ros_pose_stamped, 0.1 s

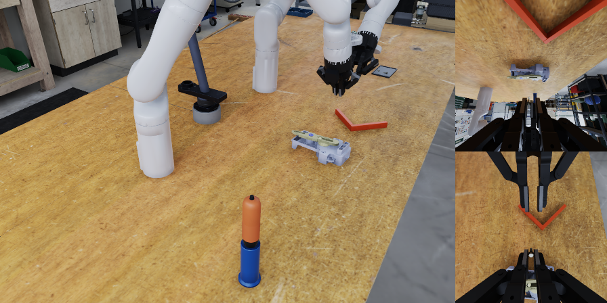R 427 105 177, 0 43 -90, 100 -1 0, 8. L 432 209 181, 1 -77 -63, 100 2 -1, 14. Camera 752 -1003 692, -46 69 -56, 84 55 -1
right_pose: {position: {x: 0.4274, y: 0.1053, z: 0.1775}, orientation: {x: -0.694, y: -0.685, z: -0.157, w: 0.158}}
right_gripper: {position: 0.0082}
left_pose: {position: {x: 0.4320, y: 0.2087, z: 0.1811}, orientation: {x: 0.633, y: 0.646, z: -0.301, w: 0.303}}
left_gripper: {position: 0.0140}

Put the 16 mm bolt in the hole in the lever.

right_pose: {position: {x: 0.4165, y: 0.0782, z: 0.1647}, orientation: {x: -0.710, y: -0.686, z: -0.112, w: 0.111}}
right_gripper: {position: 0.0001}
left_pose: {position: {x: 0.4315, y: 0.2450, z: 0.1863}, orientation: {x: 0.618, y: 0.671, z: -0.299, w: 0.279}}
left_gripper: {position: 0.0090}
